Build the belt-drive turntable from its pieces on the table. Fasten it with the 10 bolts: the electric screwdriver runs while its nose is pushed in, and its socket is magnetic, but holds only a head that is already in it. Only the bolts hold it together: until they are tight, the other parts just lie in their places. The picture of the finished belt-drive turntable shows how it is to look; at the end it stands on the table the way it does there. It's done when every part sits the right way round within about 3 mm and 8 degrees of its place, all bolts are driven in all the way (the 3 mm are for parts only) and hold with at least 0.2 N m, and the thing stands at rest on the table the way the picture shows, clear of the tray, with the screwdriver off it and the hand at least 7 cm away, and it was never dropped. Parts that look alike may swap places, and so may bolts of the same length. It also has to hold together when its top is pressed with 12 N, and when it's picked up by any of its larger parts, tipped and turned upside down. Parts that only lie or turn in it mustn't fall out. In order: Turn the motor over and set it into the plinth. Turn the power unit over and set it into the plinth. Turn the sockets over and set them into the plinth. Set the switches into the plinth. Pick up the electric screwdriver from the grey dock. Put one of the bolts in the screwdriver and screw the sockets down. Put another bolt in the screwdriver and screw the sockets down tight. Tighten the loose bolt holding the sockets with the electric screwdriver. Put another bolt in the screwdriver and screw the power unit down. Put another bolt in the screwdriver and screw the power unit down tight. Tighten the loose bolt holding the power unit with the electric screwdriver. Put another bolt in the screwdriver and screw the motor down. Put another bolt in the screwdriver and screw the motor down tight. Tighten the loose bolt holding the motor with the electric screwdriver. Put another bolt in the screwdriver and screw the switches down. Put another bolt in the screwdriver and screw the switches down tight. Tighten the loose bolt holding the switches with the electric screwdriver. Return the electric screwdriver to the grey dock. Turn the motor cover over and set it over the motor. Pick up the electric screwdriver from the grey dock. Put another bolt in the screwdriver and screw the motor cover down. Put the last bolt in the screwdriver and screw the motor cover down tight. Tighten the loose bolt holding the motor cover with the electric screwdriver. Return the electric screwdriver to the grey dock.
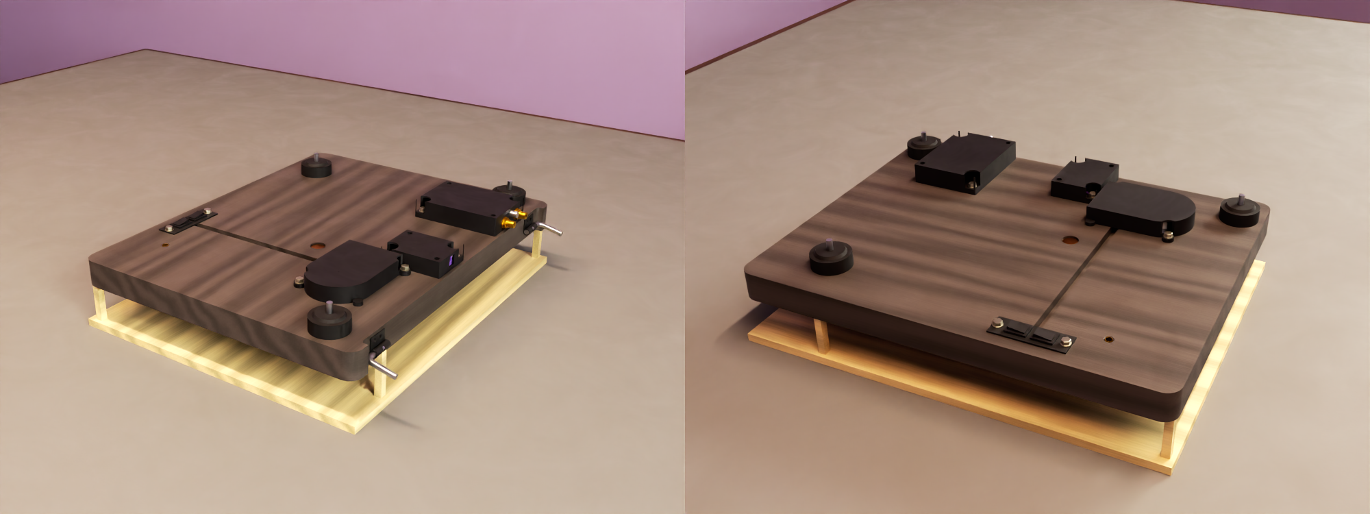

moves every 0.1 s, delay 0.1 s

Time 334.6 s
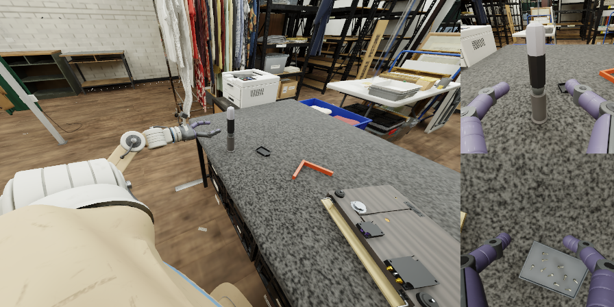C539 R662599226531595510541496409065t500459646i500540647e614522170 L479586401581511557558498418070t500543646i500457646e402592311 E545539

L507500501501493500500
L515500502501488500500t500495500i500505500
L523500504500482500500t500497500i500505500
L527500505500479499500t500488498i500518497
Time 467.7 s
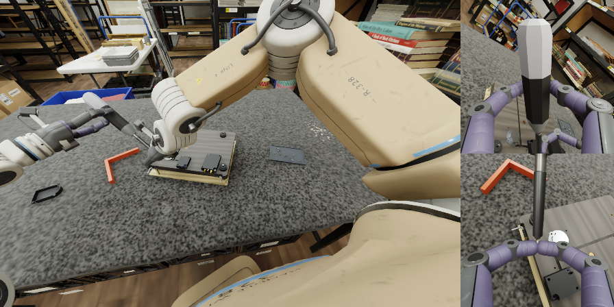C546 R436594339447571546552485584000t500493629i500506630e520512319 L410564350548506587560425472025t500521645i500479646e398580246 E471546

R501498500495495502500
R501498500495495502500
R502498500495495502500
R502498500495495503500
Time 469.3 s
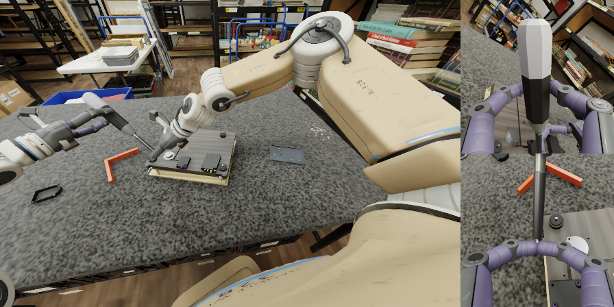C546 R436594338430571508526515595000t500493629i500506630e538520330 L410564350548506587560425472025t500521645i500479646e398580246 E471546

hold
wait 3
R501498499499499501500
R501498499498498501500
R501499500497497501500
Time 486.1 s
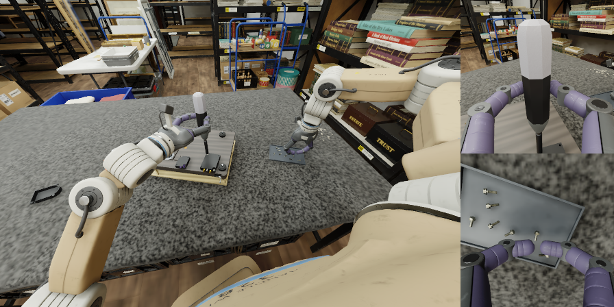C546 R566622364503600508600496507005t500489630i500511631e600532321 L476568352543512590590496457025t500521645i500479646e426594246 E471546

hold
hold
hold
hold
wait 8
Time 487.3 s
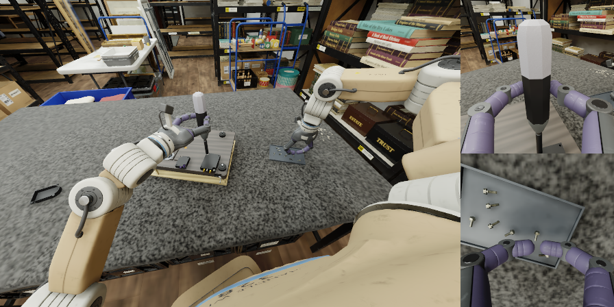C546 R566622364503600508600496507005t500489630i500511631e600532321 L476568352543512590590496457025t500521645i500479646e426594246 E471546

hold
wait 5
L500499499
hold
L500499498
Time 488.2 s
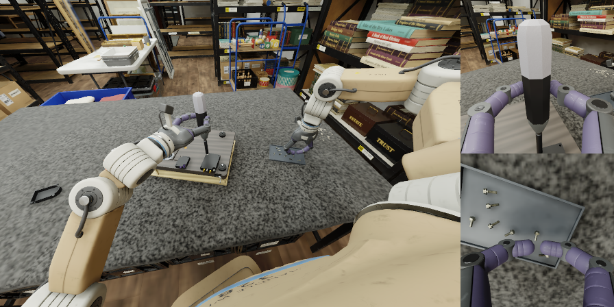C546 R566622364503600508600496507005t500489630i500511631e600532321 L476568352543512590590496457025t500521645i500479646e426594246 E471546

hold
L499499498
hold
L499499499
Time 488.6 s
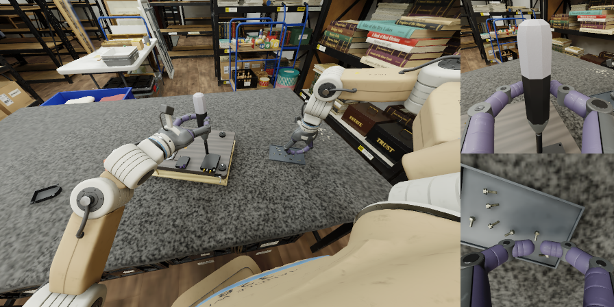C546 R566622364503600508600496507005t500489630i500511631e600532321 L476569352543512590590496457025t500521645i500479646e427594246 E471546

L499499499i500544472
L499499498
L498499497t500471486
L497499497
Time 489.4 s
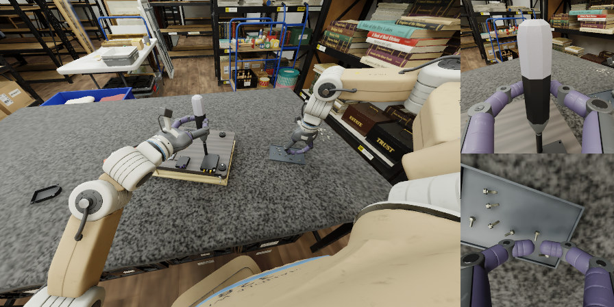C546 R566622364503600508600496507005t500489630i500511631e600532321 L475570351543512590590496457025t500521645i500479646e426595245 E471546

hold
L499499498
L499500498
hold
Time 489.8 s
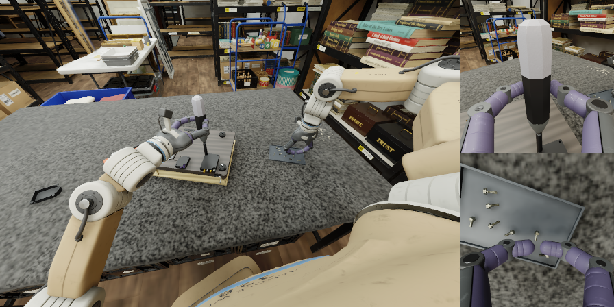C546 R566622364503600508600496507005t500489630i500511631e600532321 L475571351543512590590496457025t500521645i500479646e426595245 E471546

L500498499i500544473
hold
hold
hold
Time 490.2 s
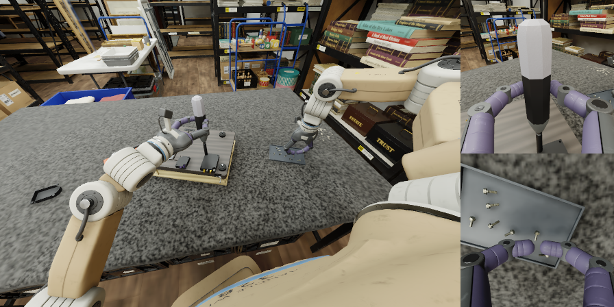C546 R566622364503600508600496507005t500489630i500511631e600532321 L475571351543512590590496457025t500521645i500479646e426595245 E471546

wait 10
L500499498
L500501498
L499502498
L499503499
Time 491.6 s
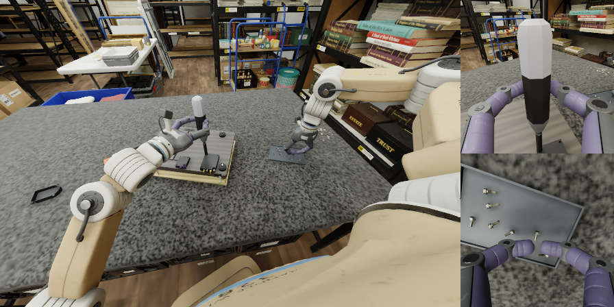C546 R566622364503600508600496507005t500489630i500511631e600532321 L475571351543511590590496457025t500521645i500479646e426596245 E471546

hold
L500502499
hold
L500503498
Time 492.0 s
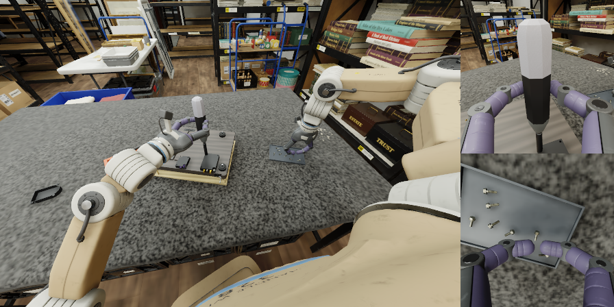C546 R566622364503600508600496507005t500489630i500511631e600532322 L475571352543511590590496457025t500521645i500479646e426596245 E471546

hold
hold
L499502499
hold
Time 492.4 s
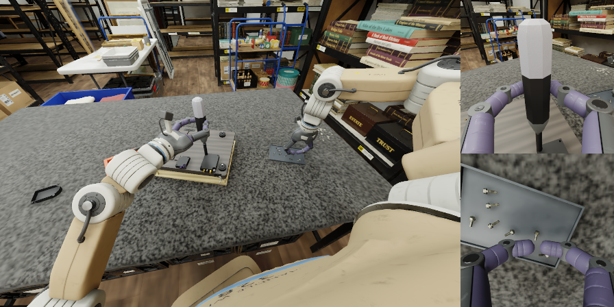C546 R566622364503600508600496507005t500489630i500511631e600532322 L475572351543511590590496457025t500521645i500479646e426596245 E471546

hold
L500503499
hold
hold
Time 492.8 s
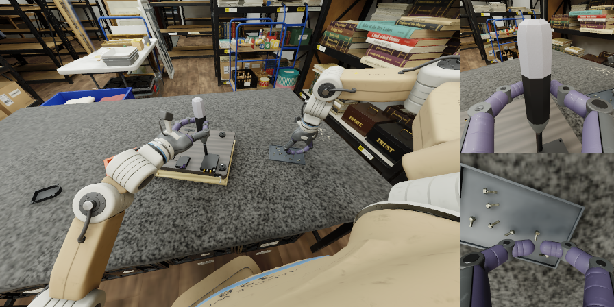C546 R566622364503600508600496507005t500489630i500511631e600532322 L475572352543511590590496457025t500521645i500479646e426596245 E471546

hold
hold
L499503498
hold
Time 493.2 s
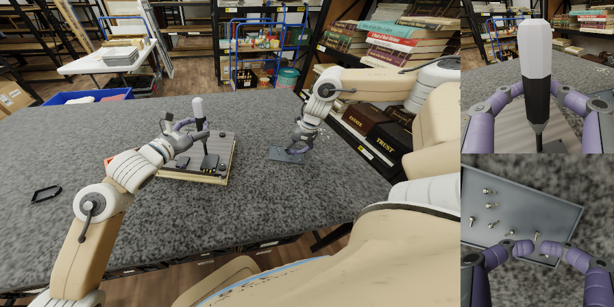C546 R566622364503600508600496507005t500489630i500511631e600532322 L475572352543511590590496457025t500521645i500479646e426596245 E471546

hold
hold
hold
L500503499
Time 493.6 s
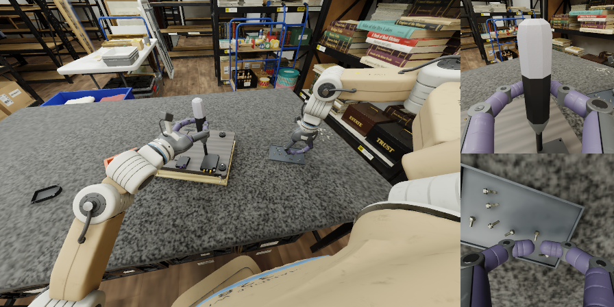C546 R566622364503600508600496507005t500489630i500511631e600532322 L475572351543511590590496457025t500521645i500479646e426596244 E471546

hold
hold
hold
L499503499
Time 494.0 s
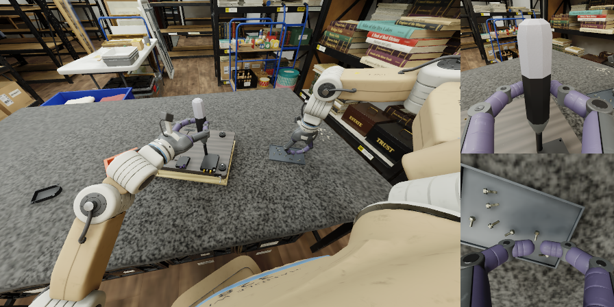C546 R566622364503600508600496507005t500489630i500511631e600532322 L475572352543511590590496457025t500521645i500479646e426596244 E471546

hold
hold
L500503498
hold
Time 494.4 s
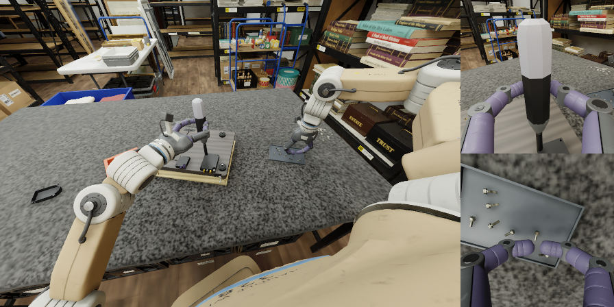C546 R566622364503600508600496507005t500489630i500511631e600532322 L475573352543511590590496457025t500521645i500479646e426596244 E471546

hold
L499503499
hold
Li500542475
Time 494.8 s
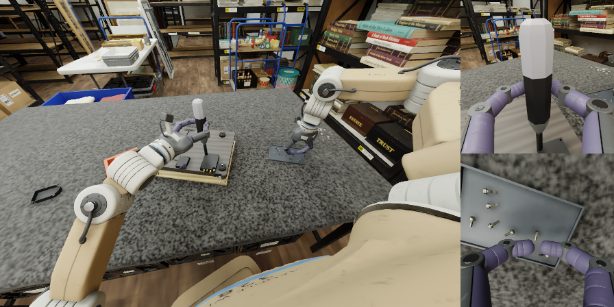C546 R566622364503600508600496507005t500489630i500511631e600532322 L474573352543511590590496458025t500524646i500482644e426596244 E471546

L501503498t500466483i500537480
Lt500466483i500538479
Li500540477
Lt500469485i500542476
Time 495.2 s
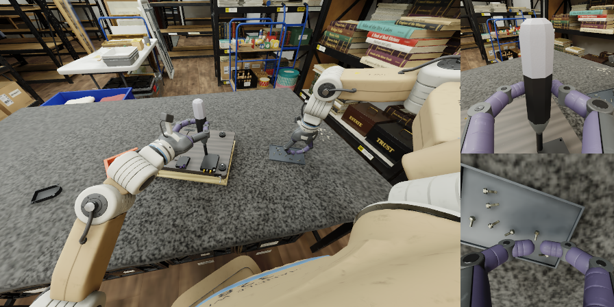C546 R566622364503600508600496507005t500489630i500511631e600532322 L474573352543511590590496457025t500522645i500481645e426597244 E471546

Li500542475
hold
L500504498
hold
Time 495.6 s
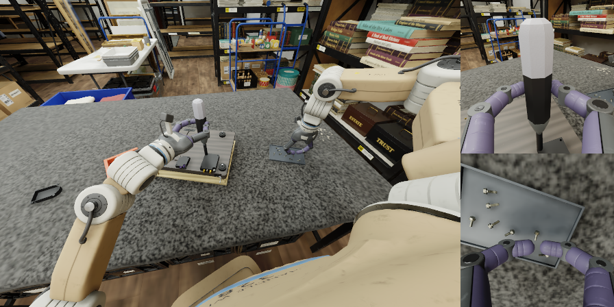C546 R566622364503600508600496507005t500489630i500511631e600532322 L474573352543511590590496457025t500522645i500480645e426596244 E471546

hold
L500503499
hold
hold
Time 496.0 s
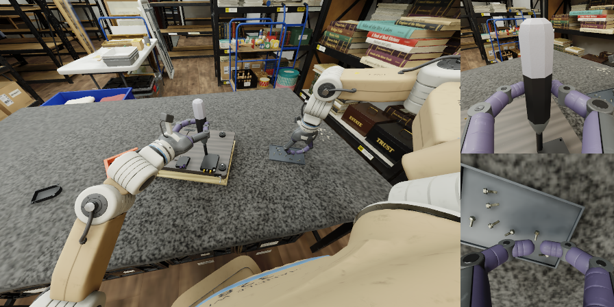C546 R566622365503600508600496507005t500489630i500511631e600532322 L475573352543511590590496457025t500522645i500480645e426597244 E471546

hold
hold
hold
hold
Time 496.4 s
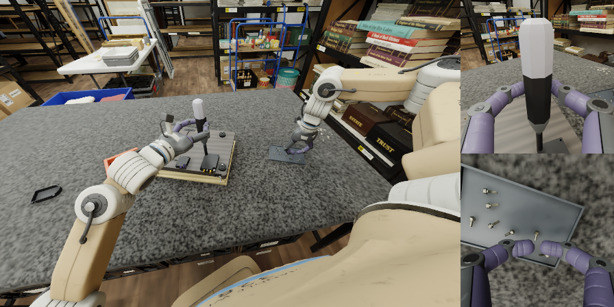C546 R566622364503600508600496507005t500489630i500511631e600532322 L475573352543511590590496457025t500522645i500480645e426597244 E471546

hold
hold
hold
hold
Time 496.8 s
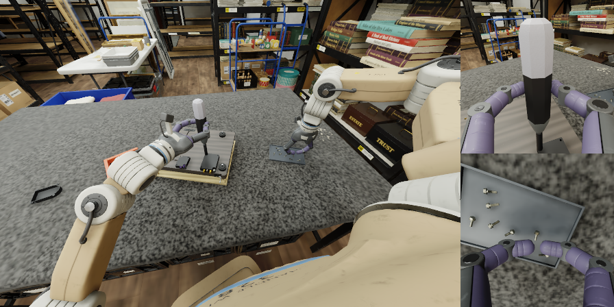C546 R566622365503600508600496507005t500489630i500511631e600532322 L475573352543511590590496457025t500522645i500480645e426597244 E471546

hold
Li500542476
hold
hold
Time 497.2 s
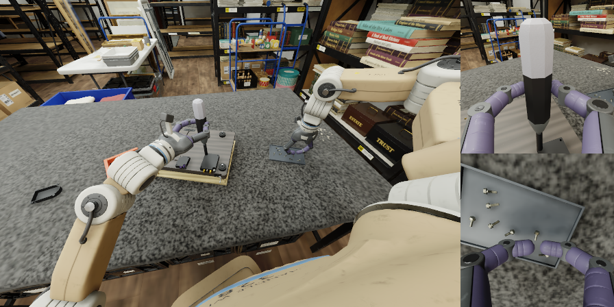C546 R566622364503600508600496507005t500489630i500511631e600532322 L475573352543511590590496457025t500522645i500480645e426597244 E471546

hold
hold
hold
L499500498
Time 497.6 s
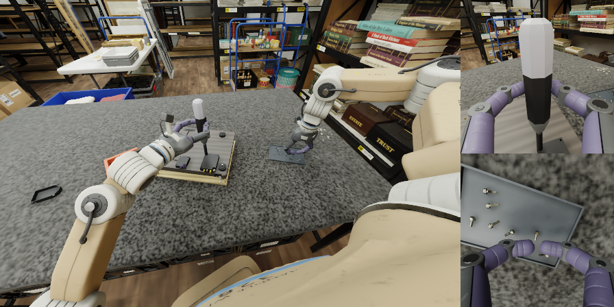C546 R566622365503600508600496507005t500489630i500511631e600532322 L475573352543511590590496457025t500522645i500480645e426597244 E471546

L500495498
L500489499
L500485498
L503482492
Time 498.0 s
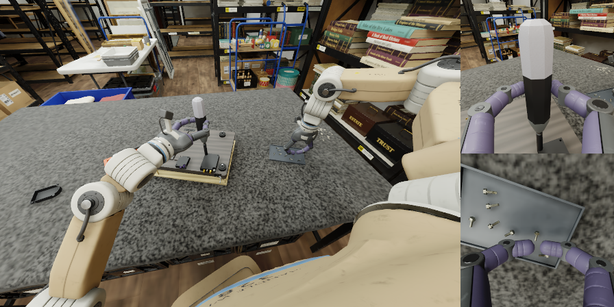C546 R566622364503600508600496507005t500489630i500511631e600532321 L475571351543513590590496457025t500522645i500480646e426596245 E471546

L507487483
L510492478i500543475e495504495
L511496476
L511498475
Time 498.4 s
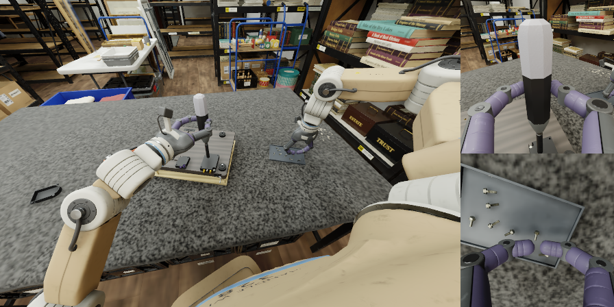C546 R566621364503600508600496507005t500489630i500511631e600532321 L477567346543512590590496457025t500522645i500480646e426596244 E471546

L512497475
L510499479t500469485
L508501483501500500500e500506491
L504503490
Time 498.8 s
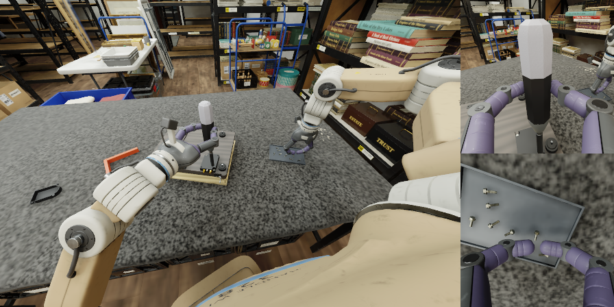C546 R566622364503600508600496507005t500489630i500511631e600532321 L482567335543512590590496457025t500521645i500480646e427600239 E471546

L500503497
hold
L500499499
hold
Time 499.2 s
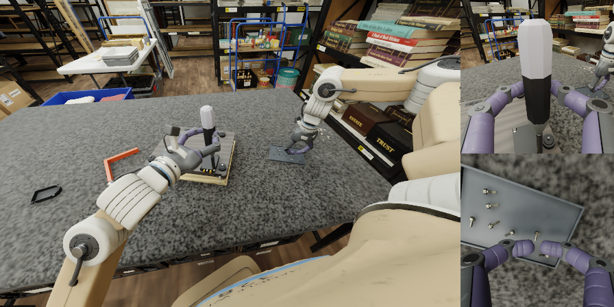C546 R566622364503600508600496507005t500489630i500511631e600532321 L483568334543511590590497457025t500521645i500480646e427602237 E471546

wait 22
Lt500469484
hold
hold
Lt500470485
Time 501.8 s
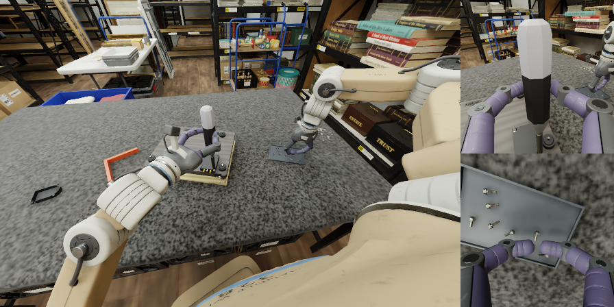C546 R566622364503600508600496507005t500489630i500511631e600532321 L483569334543511590590497457025t500521645i500479646e427602237 E471546

hold
L500498498
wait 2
L500499498
L500500498
hold
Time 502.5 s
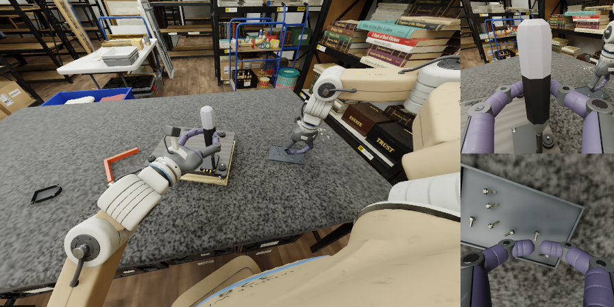C546 R566622364503600508600496507005t500489630i500511631e600532321 L483569334543511590590497457025t500521645i500479646e427602237 E471546

L499500498
hold
L500498499
L500498499
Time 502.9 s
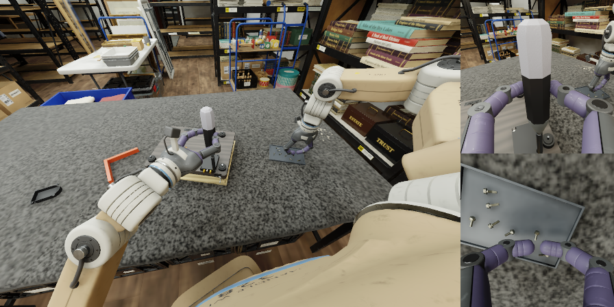C546 R566622364503600508600496507005t500489630i500511631e600532322 L483569334543511590590497457025t500521645i500479646e427602236 E471546

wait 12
L500497498
hold
L499496498
hold
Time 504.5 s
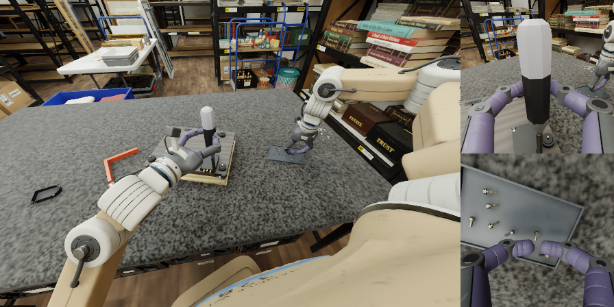C546 R566622364503600508600496507005t500489630i500511631e600532321 L483569333543511590590497457025t500521645i500479646e427602237 E471546

L499497499
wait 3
L499499498
L500500498
hold
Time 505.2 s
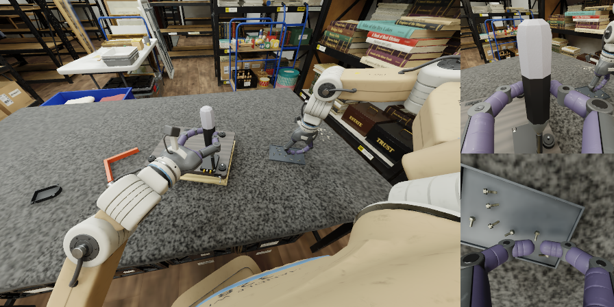C546 R566622364503600508600496507005t500489630i500511631e600532321 L483569334543511590590497457025t500521645i500479646e427602237 E471546

L500499499
L499500499
hold
L500498498
hold
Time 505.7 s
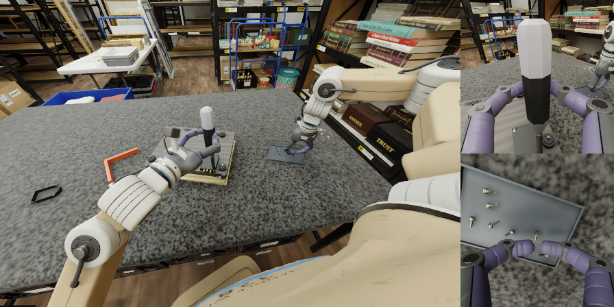C546 R566622364503600508600496507005t500489630i500511631e600532322 L483569334543511590590497457025t500521645i500479646e427602236 E471546

hold
L499498499
hold
hold
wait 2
